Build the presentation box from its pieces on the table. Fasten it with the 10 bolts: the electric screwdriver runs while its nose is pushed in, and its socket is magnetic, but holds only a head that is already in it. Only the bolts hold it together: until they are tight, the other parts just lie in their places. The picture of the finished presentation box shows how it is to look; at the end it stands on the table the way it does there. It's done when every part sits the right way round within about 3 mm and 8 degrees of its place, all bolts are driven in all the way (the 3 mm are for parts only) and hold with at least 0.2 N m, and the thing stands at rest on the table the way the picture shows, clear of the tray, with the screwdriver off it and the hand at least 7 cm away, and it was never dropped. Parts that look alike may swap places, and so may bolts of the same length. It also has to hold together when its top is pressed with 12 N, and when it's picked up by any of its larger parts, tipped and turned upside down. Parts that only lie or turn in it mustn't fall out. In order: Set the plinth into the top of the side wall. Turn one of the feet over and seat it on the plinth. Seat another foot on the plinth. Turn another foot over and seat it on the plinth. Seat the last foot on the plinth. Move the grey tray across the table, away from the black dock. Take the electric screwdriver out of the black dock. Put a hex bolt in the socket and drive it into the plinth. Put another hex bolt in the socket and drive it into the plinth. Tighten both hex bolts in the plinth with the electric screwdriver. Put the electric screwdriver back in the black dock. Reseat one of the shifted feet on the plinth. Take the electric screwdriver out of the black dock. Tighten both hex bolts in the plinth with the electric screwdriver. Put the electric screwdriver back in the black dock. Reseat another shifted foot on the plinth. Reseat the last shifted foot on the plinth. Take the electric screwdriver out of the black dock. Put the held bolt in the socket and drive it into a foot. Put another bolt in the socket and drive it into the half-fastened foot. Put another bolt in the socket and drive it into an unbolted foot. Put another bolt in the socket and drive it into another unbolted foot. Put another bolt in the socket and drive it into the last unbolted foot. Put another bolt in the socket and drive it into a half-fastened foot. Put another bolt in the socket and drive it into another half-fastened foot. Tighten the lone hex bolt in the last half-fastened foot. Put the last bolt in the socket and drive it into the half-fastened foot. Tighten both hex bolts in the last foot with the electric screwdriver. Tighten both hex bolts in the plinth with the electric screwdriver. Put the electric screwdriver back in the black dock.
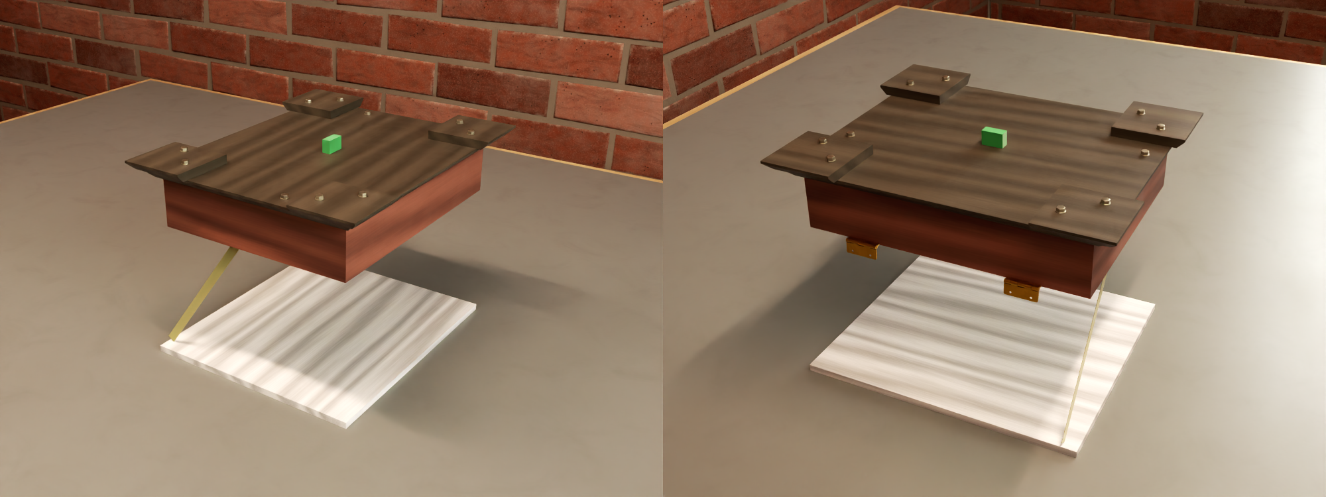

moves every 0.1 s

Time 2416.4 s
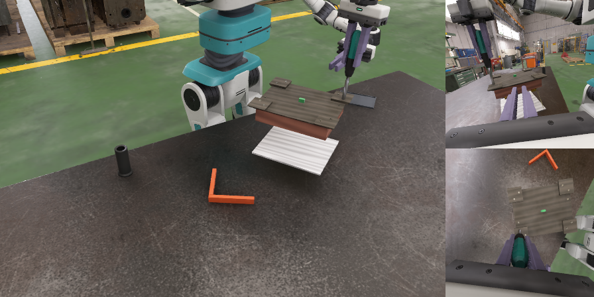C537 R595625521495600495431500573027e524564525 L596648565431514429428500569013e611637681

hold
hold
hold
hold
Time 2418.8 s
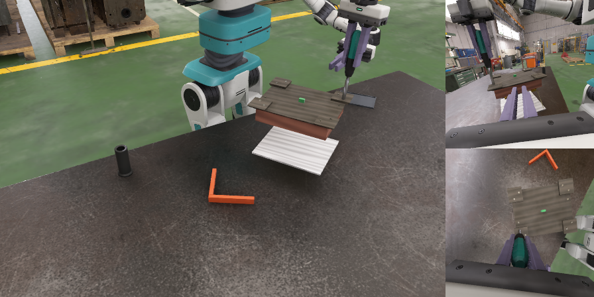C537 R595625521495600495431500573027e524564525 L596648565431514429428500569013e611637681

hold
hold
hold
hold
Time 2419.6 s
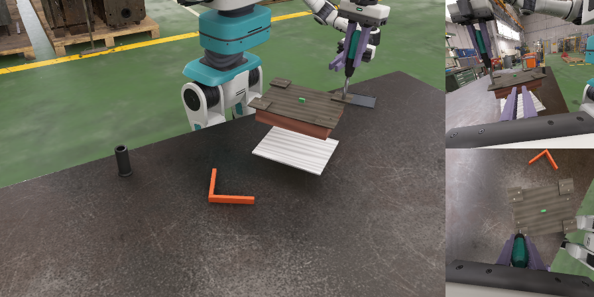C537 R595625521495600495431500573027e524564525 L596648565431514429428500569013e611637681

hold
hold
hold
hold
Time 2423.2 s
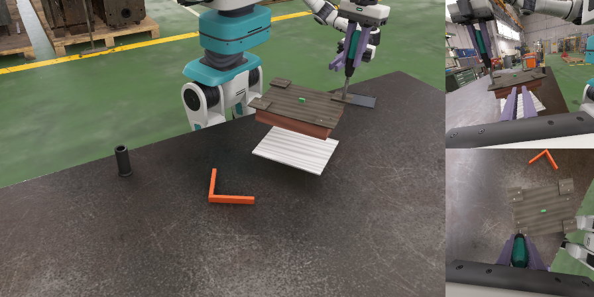C537 R595625521495600495431500573027e524564525 L596648565431514429428500569013e611637681

hold
hold
hold
hold
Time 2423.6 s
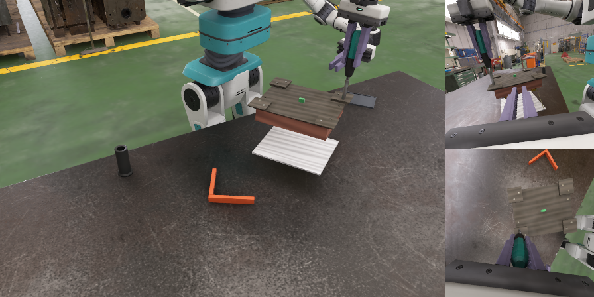C537 R595625521495600495431500573027e524564525 L596648565431514429428500569013e611637681

hold
hold
hold
hold
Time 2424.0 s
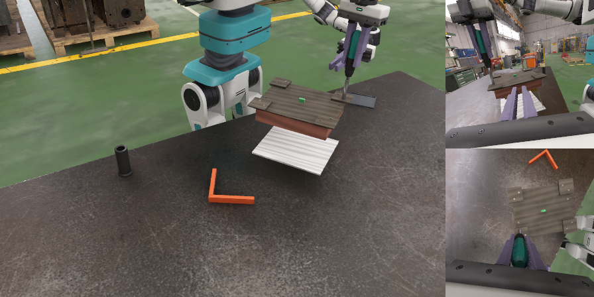C537 R595625521495600495431500573027e524564525 L596648565431514429428500569013e611637681

hold
hold
hold
hold
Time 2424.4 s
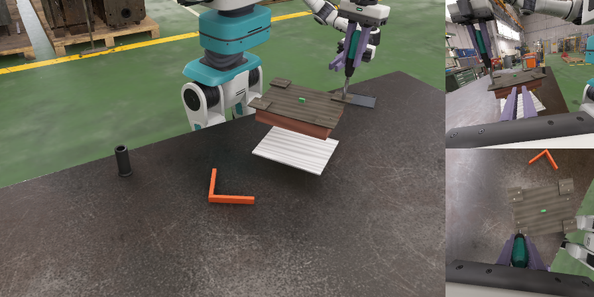C537 R595625521495600495431500573027e524564525 L596648565431514429428500569013e611637681

hold
hold
hold
hold
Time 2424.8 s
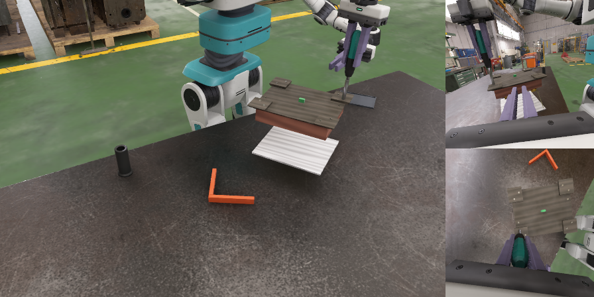C537 R595625521495600495431500573027e524564525 L596648565431514429428500569013e611637681

hold
hold
hold
hold
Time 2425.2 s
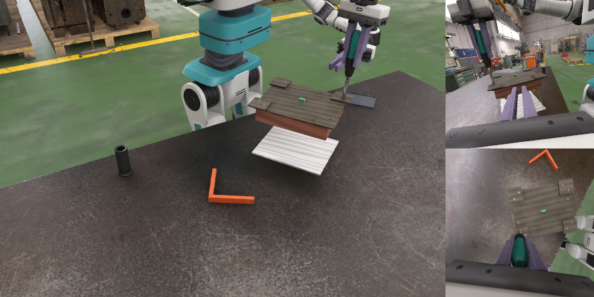C537 R595625521495600495431500573027e524564525 L596648565431514429428500569013e611637681

hold
hold
hold
hold
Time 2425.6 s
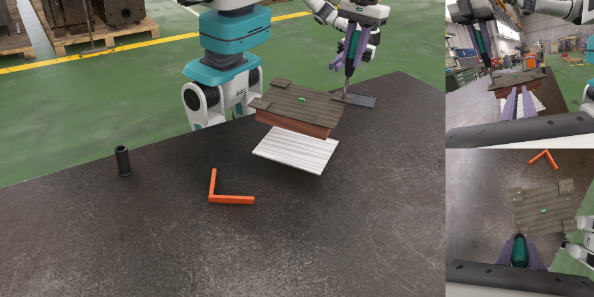C537 R595625521495600495431500573027e524564525 L596648565431514429428500569013e611637681

hold
hold
hold
hold
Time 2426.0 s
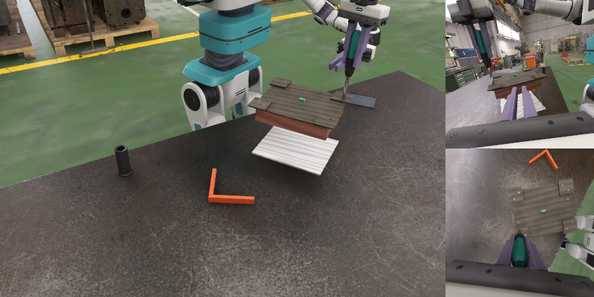C537 R595625521495600495431500573027e524564525 L596648565431514429428500569013e611637681

hold
hold
hold
hold
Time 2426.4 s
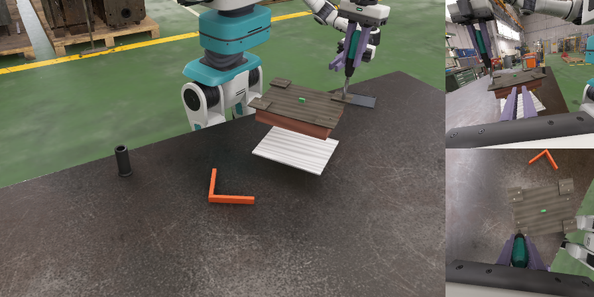C537 R595625521495600495431500573027e524564525 L596648565431514429428500569013e611637681

hold
hold
hold
hold
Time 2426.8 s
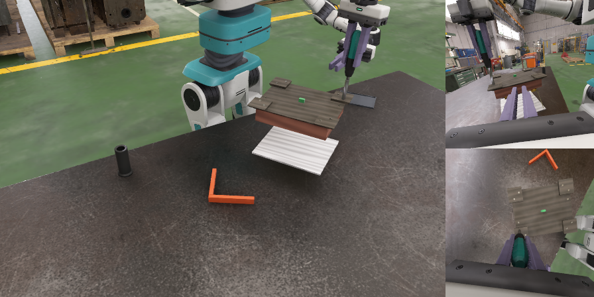C537 R595625521495600495431500573027e524564525 L596648565431514429428500569013e611637681

hold
hold
hold
hold
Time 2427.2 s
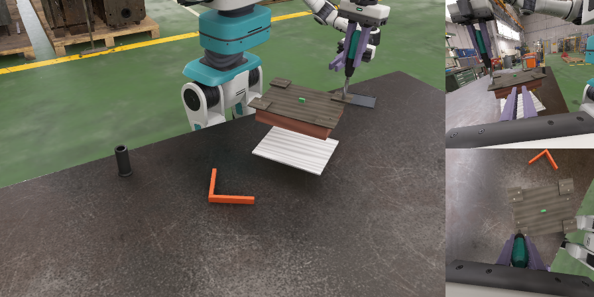C537 R595625521495600495431500573027e524564525 L596648565431514429428500569013e611637681

hold
hold
hold
hold
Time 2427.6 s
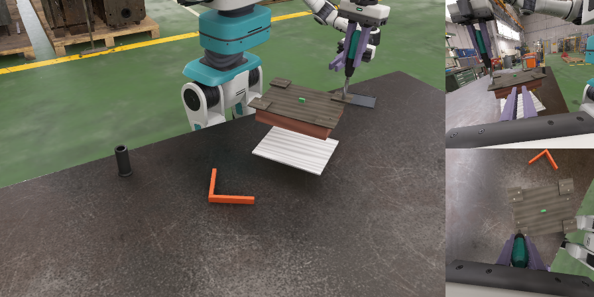C537 R595625521495600495431500573027e524564525 L596648565431514429428500569013e611637681

hold
hold
hold
hold
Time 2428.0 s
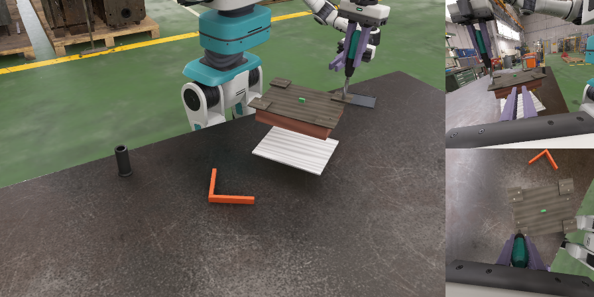C537 R595625521495600495431500573027e524564525 L596648565431514429428500569013e611637681

hold
hold
hold
hold
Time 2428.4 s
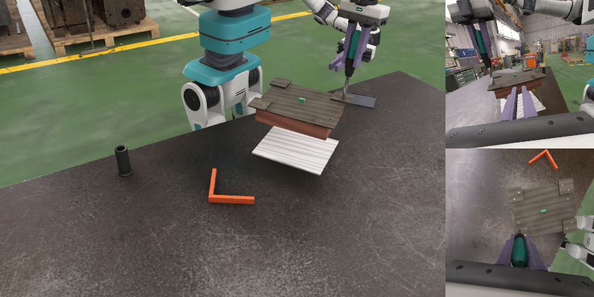C537 R595625521495600495431500573027e524564525 L596648565431514429428500569013e611637681

hold
hold
hold
hold
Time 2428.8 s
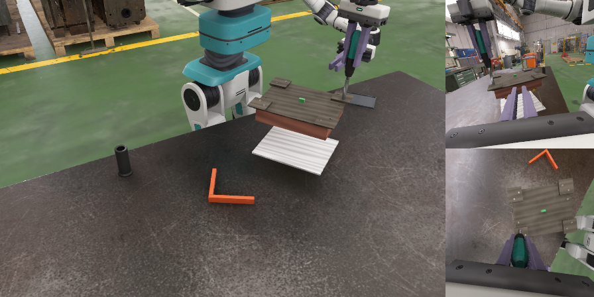C537 R595625521495600495431500573027e524564525 L596648565431514429428500569013e611637681

hold
hold
hold
hold
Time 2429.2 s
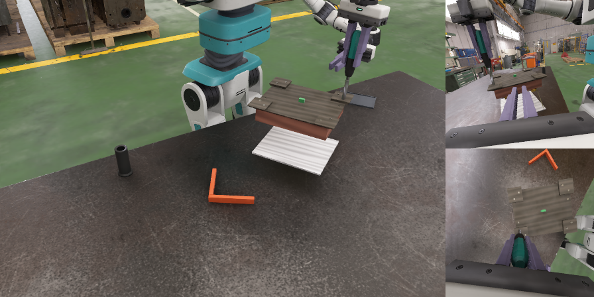C537 R595625521495600495431500573027e524564525 L596648565431514429428500569013e611637681

hold
hold
hold
hold
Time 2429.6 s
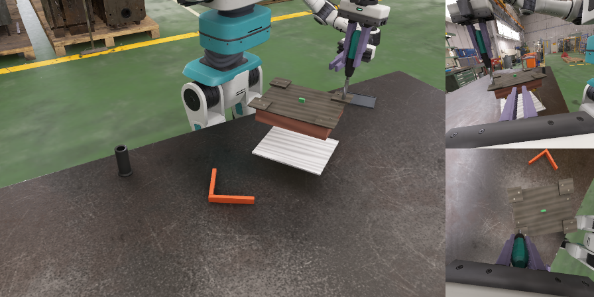C537 R595625521495600495431500573027e524564525 L596648565431514429428500569013e611637681

hold
hold
hold
hold
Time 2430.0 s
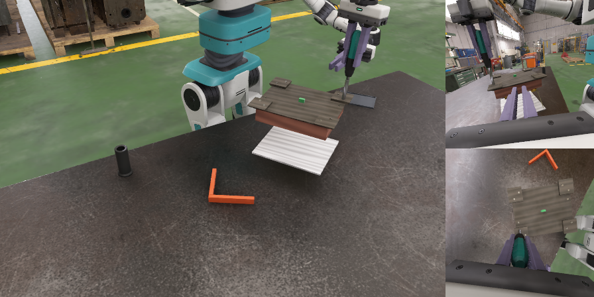C537 R595625521495600495431500573027e524564525 L596648565431514429428500569013e611637681

hold
hold
hold
hold
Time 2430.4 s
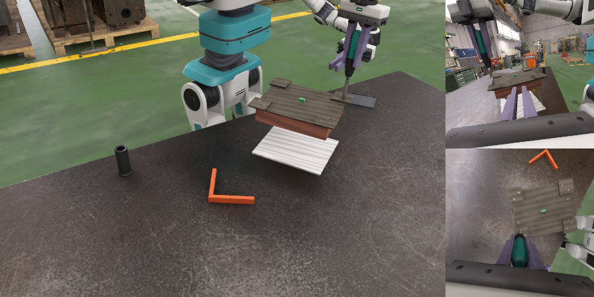C537 R595625521495600495431500573027e524564525 L596648565431514429428500569013e611637681

hold
hold
hold
hold
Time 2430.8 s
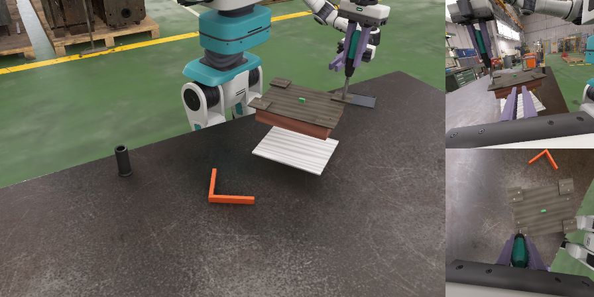C537 R595625521495600495431500573027e524564525 L596648565431514429428500569013e611637681

hold
hold
hold
hold
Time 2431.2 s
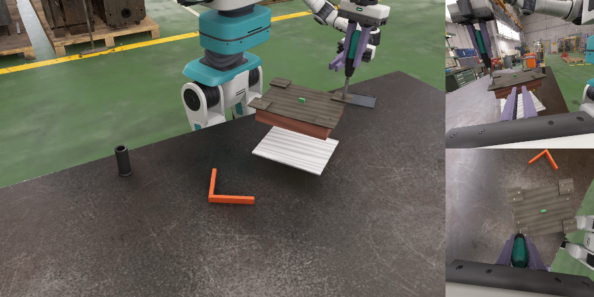C537 R595625521495600495431500573027e524564525 L596648565431514429428500569013e611637681

hold
hold
hold
hold
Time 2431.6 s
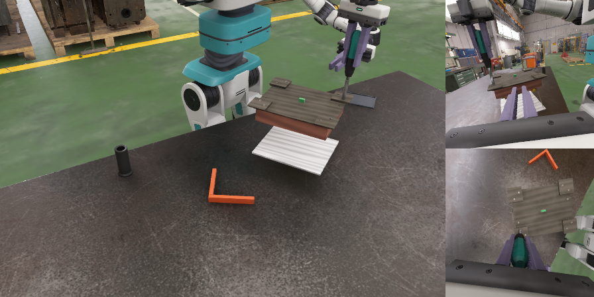C537 R595625521495600495431500573027e524564525 L596648565431514429428500569013e611637681

hold
hold
hold
hold
